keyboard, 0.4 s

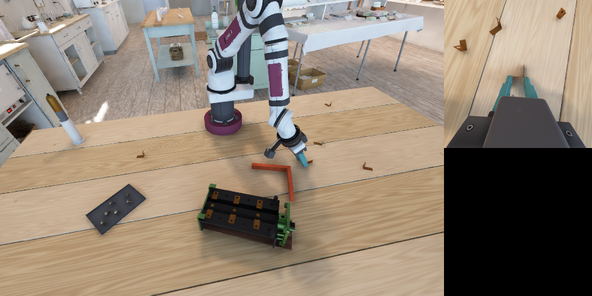R 262 523 509, 47 86 16, 33 0 -94, 25. Camera 539, -3 66 75, 100 4 0

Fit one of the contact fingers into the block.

> r2 x7
